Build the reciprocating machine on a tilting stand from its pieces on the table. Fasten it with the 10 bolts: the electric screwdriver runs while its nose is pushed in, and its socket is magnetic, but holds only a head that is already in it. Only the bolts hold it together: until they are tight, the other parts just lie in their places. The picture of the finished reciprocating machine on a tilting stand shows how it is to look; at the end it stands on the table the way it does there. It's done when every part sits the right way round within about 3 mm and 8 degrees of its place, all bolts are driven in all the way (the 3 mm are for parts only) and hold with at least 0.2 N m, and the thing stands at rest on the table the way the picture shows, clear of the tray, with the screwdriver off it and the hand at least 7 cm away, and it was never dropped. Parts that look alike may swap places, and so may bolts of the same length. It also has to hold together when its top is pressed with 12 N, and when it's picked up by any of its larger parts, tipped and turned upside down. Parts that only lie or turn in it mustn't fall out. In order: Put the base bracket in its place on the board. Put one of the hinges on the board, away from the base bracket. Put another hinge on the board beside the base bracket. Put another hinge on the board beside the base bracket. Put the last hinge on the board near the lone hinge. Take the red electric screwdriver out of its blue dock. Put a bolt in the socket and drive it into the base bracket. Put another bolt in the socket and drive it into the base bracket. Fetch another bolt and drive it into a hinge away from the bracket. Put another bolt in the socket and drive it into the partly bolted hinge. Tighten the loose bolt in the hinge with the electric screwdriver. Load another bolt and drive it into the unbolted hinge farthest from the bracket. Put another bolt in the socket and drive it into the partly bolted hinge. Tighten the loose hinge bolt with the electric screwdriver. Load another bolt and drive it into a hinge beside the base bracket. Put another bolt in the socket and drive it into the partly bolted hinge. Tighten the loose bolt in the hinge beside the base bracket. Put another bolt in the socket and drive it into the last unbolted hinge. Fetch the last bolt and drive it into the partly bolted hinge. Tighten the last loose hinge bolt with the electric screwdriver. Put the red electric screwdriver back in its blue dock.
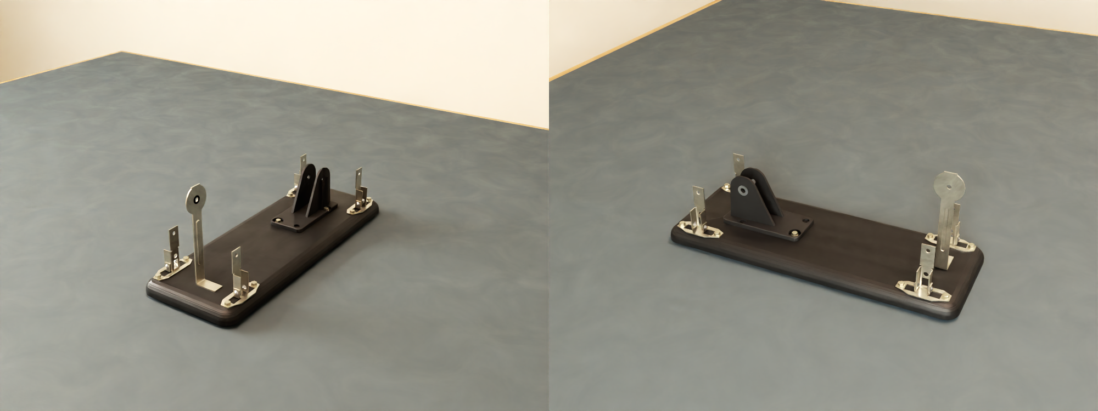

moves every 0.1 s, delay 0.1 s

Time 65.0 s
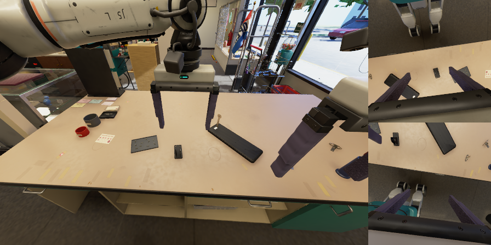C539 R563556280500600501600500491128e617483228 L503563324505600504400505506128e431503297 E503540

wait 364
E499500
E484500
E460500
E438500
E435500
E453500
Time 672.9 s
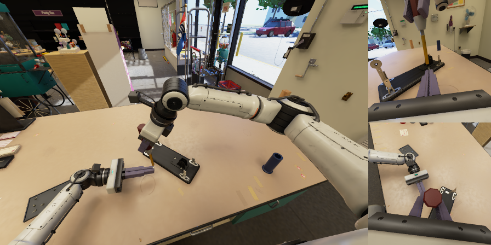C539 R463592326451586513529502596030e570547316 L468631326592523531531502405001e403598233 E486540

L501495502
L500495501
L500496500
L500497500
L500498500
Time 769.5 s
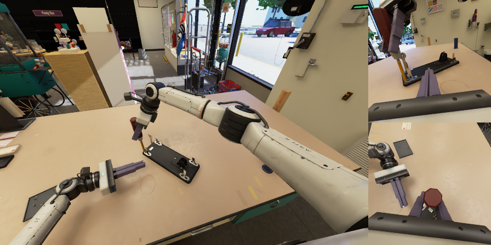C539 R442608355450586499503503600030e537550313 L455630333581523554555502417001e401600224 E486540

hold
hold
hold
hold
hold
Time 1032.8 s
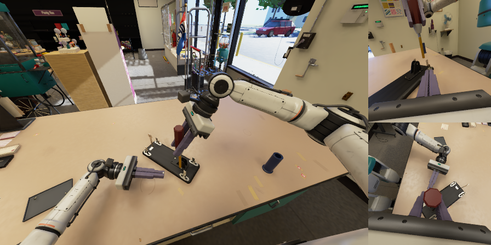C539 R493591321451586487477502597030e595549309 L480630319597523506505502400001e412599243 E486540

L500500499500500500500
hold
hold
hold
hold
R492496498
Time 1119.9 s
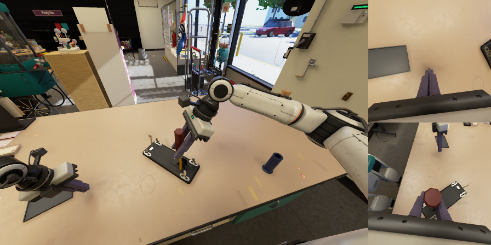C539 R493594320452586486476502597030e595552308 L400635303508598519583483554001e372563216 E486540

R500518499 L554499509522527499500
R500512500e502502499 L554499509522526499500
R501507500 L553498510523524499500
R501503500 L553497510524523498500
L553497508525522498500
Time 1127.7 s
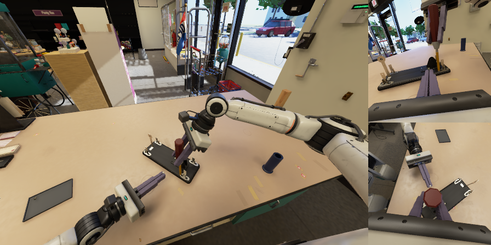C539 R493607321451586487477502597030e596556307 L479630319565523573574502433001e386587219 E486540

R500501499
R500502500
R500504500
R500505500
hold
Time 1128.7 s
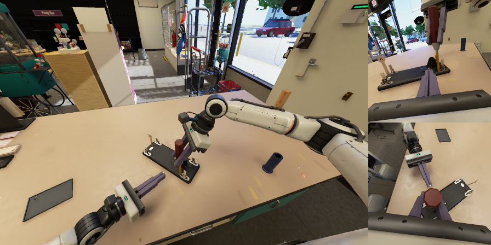C539 R493608321451586487477502597030e596556307 L479630319565523573574502433001e386587219 E486540

hold
hold
R500502500
R500501500
R501500500
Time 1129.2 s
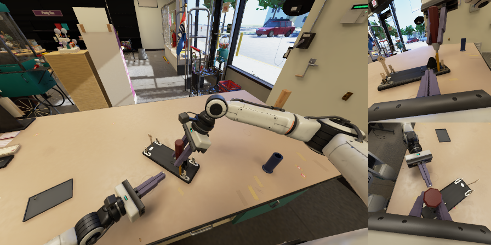C539 R493608321451586487477502597030e596556307 L479630319565523573574502433001e386587219 E486540

R501500500
R501500500
hold
hold
hold
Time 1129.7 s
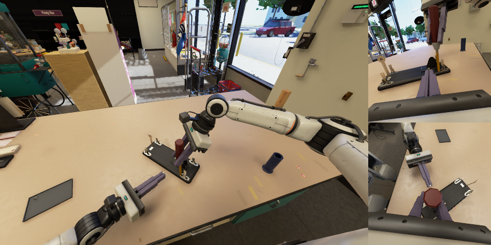C539 R493607321451586487477502597030e597556306 L479630319565523573574502433001e386587219 E486540

hold
hold
hold
hold
hold
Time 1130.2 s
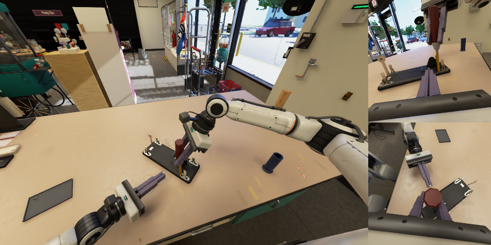C539 R493607321451586487477502597030e597556306 L479630319565523573574502433001e386587219 E486540

hold
hold
hold
hold
hold
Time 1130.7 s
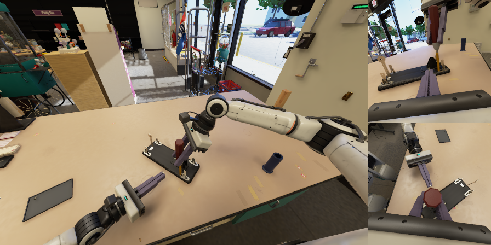C539 R493607321451586487477502597030e597556306 L479630319565523573574502433001e386587219 E486540

hold
hold
hold
hold
hold
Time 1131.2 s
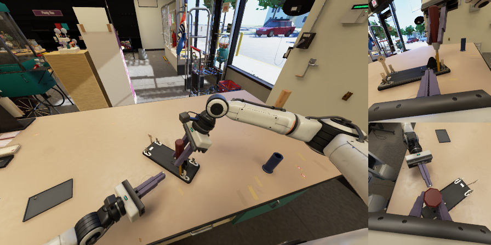C539 R493607321451586487477502597030e597556306 L479630319565523573574502433001e386587219 E486540

hold
hold
hold
hold
R500501499
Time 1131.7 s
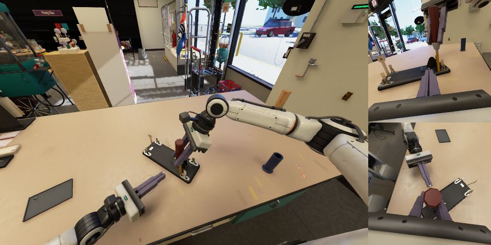C539 R493607321451586487477502597030e597556306 L479630319565523573574502433001e386587219 E486540

R499503499
R499504500
R499505500499500500500
R499505500
R499505499
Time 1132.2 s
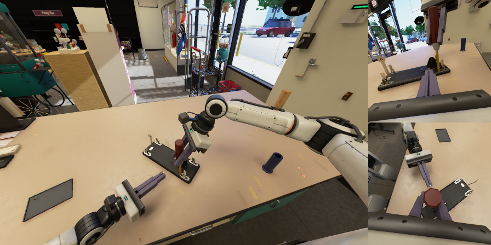C539 R493608321451586487477502597030e596557307 L479630319565523573574502433001e386587219 E486540

hold
hold
hold
hold
hold
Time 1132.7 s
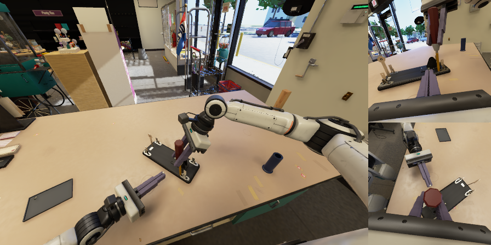C539 R493608321452586487477502597030e596557307 L479630319565523573574502433001e386587219 E486540

hold
hold
hold
hold
R499503500
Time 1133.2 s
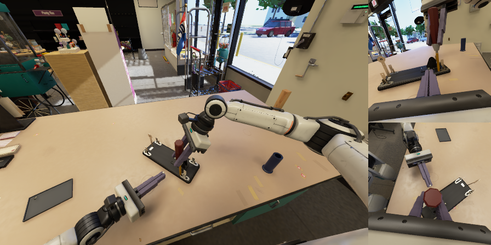C539 R493608321451586487477502597030e596557307 L479630319565523573574502433001e386587219 E486540

R500501500
R500499500
hold
R499500500
hold
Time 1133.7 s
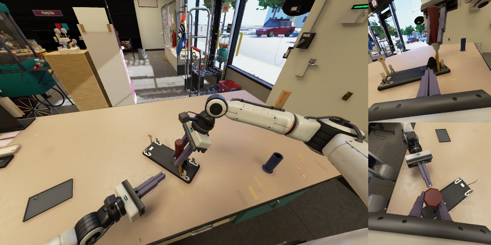C539 R493608321451586487477502597030e596556307 L479630319565523573574502433001e386587219 E486540

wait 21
R500500499
hold
R500499499500499500500
R500497500
R500496500499498500500
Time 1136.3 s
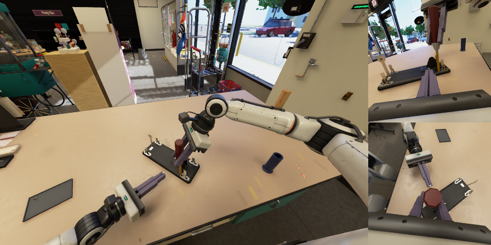C539 R493608321451586487477502597030e596556307 L479630319565523573574502433001e386587219 E486540

R500495499499497500500
R500495499500498500500
R500498500500501500500
R500499501500504500500
R500499501500505500500
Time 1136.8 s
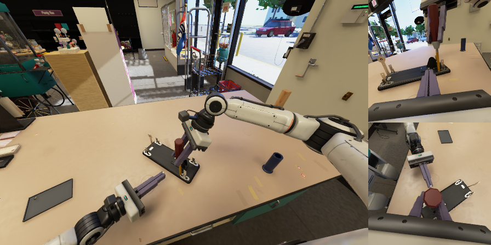C539 R493606321452586485474502597030e596556307 L479630319565523573574502433001e386587219 E486540

hold
R501498500500499500500
R501497500500497500500
R500495500
R500495500
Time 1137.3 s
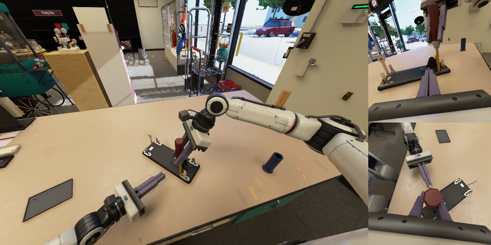C539 R493606321451586486476502597030e596556307 L479630319565523573574502433001e386587219 E486540

hold
hold
hold
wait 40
R500496500
R500483500
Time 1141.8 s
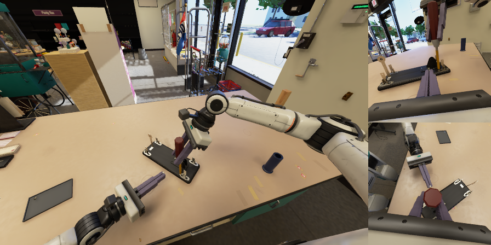C539 R493605321451586486476502597030e596555307 L479630319565523573574502433001e386587219 E486540

R497470500
R489465497e489483509
R478466493
R468473491500501500500
R464481490
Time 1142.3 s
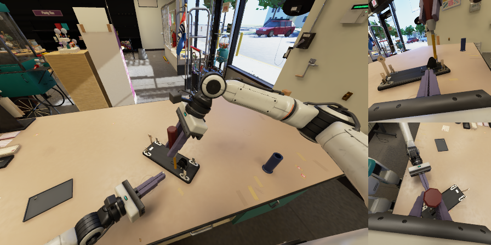C539 R486589319451586486476502597030e591549311 L479630319565523573574502433001e386587219 E486540

R472495491
R483506495
R492510498
R498510500
R500506500
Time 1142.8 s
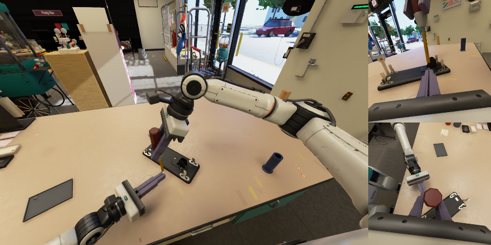C539 R475589316451586486477502597030e579549314 L479630319565523573574502433001e386587219 E486540

hold
hold
R501499500
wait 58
L500499499500500500508
L500496498
L500494498
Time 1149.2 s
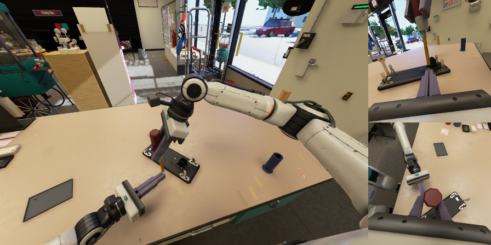C539 R475591316451586486477502597030e580550314 L479630319565523573574502433001e386587219 E486540

L500495499
L500496500
L501496500
hold
L500498499
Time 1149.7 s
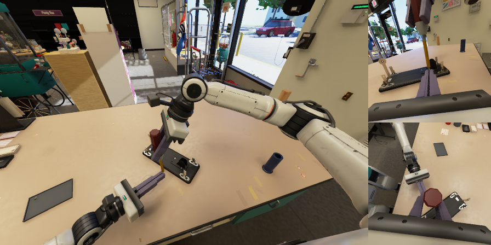C539 R475591316451586486477502597030e580550314 L479627319565523573574502433002e385587217 E486540

L500498500
L500498500
L500498500
L500496500
L500495500501500500500
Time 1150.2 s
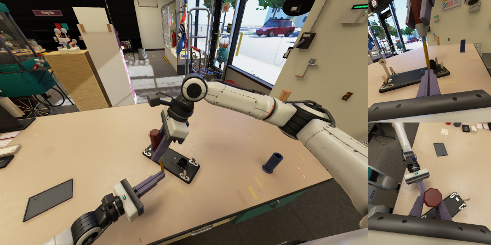C539 R475591316451586486477502597030e580550314 L479626318565524573574502433002e385586217 E486540

L500493500
L500492501
L500492501
L501492501502500498500
L501494501504500496508
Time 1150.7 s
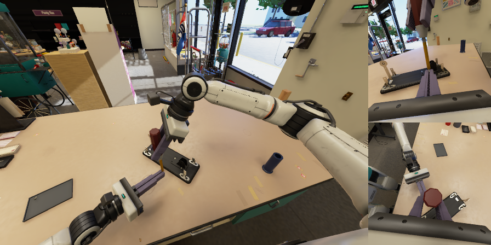C539 R475590316451586486477502597030e580549314 L479624319564524572574502433003e385586217 E486540

L501496501505500495500e502503500
R500503499500500500500 L501497500505500495500
R500503499 L501497500505500495500
L501497501505500495500
L501497501504500496500
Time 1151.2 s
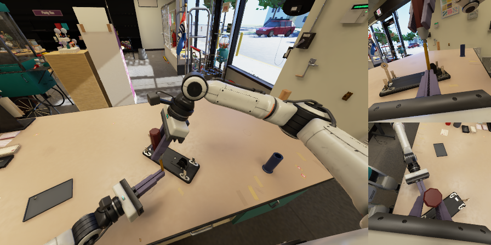C539 R475590316451586487477502597030e580549314 L479623319566516573574502433003e386587217 E486540

hold
L501498500
L501500500501499499500
L500501500
L500502500
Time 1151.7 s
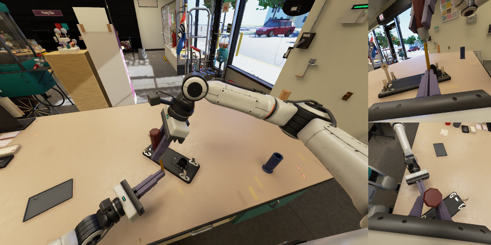C539 R475590316451586487477502597030e580549314 L479623319567510574574501433002e387588218 E486540

L500502500
hold
hold
hold
hold
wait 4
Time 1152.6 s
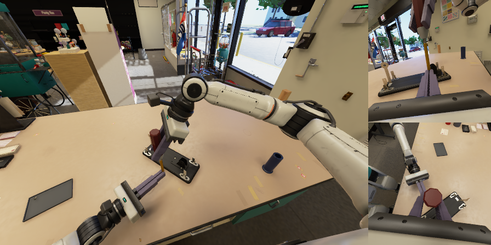C539 R475591316451586487477502597030e580549314 L479625319566510574575501434002e387589218 E486540

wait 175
L500500500500500500514
hold
hold
hold
hold
hold
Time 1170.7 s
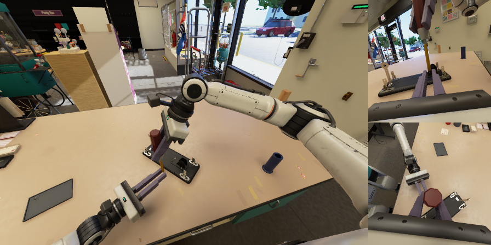C539 R475591316451586487477502597030e580550314 L479624319566510574575501434016e387589218 E486540

R502493502 L496504496
R505483505 L489508490
R514484512e510490499 L476510488496497500495
R527495521 L460507492489492500500
R537503528 L451504496483489501500
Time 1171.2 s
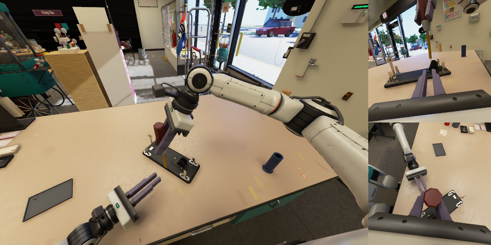C539 R480586320451586487477502597030e582547314 L471628315563514576577498436016e385586214 E486540

R541504530 L449502497481487501500
R540505530 L450502497481487501500
R537505530 L450502496482487501500
R530512525e514500493 L449502496482487501500e504495469
R519522515 L448503495481486501500
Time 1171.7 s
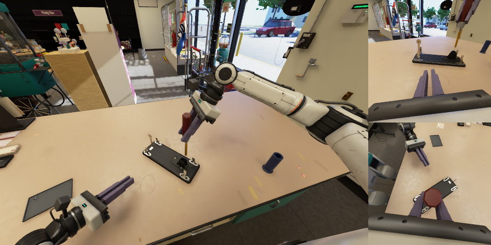C539 R501589336451586486477502597030e595549309 L443629312544543579590481461011e379577196 E486540

R509526507 L447503495481486502500e495486488
R503525502 L446503495481486502500
R501519501 L447501496482486501500
R500512500 L447501495482486501500
R500506499 L447501494481487502500
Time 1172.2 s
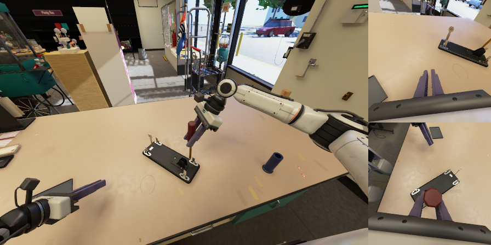C539 R505602339451586487477502597030e598553306 L413630308523571567596474494011e376567191 E486540

R500502499 L447502493481487502500
L447502492481486501500
L447502492481486501500
L448501493481487502500
L450501493481487502500
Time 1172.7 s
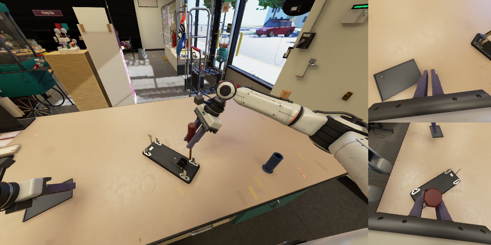C539 R505604339451586487477502597030e599554306 L384630303508591541594480528011e372562198 E486540

L450500492481487502500
L450499490481487502500
L452499490481487502500
L455499489482488502500
L464503491486490502500
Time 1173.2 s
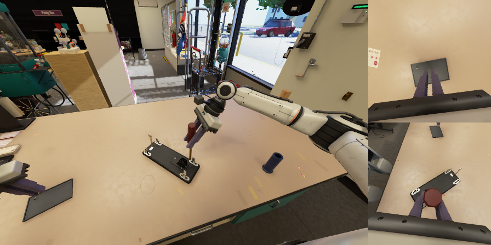C539 R505603339451586487477502597030e599554306 L357629297500600507584496555011e373567216 E486540

L476512495491494502500
L487517498495497502500
L494515499
L498510500499500501500
L500505500
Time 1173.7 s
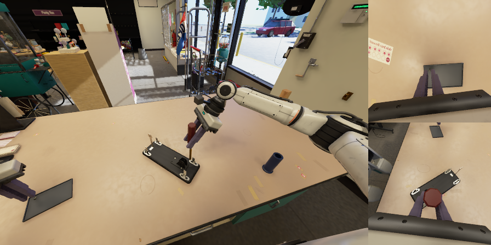C539 R505603339451586487477502597030e599554306 L348635295499600494579505562011e375567227 E486540

hold
hold
hold
hold
hold
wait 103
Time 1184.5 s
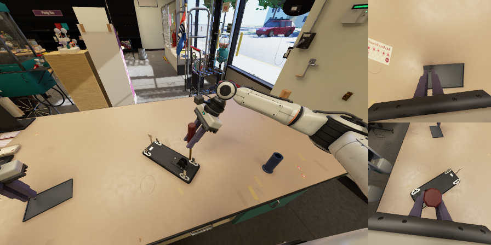C539 R505603339451586487477502597030e599554306 L348635295499600493579505561011e376568228 E486540

R500501501 L500504499500499500500
R500503501 L500508499
R500503500 L500510500500499500500
L499509501
R501501499 L499506500
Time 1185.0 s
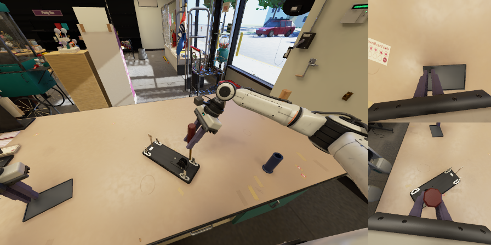C539 R504605339451586487477502597030e598554306 L348639295499600493578505562011e376569228 E486540

L500504500
R500500500 L500503500
R500500501 L500503500
R500500500 L500503500
L501503499
